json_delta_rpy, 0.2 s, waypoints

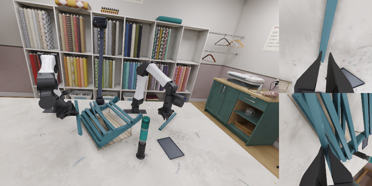R 310 -90 132, -13 61 -78, -18 76 62, 10. L 262 499 61, 8 -8 -99, 73 69 0, 16. Camera 990 135 556, -91 18 -37, 15 98 11

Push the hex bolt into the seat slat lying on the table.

{"right": {"position": {"x": 0.1, "y": 0.1, "z": -0.1}, "grip": 0.00}, "left": {"position": {"x": 15.5, "y": -12.9, "z": -0.2}, "rotation": {"roll": 2.0, "pitch": 0.7, "yaw": -0.4}}}
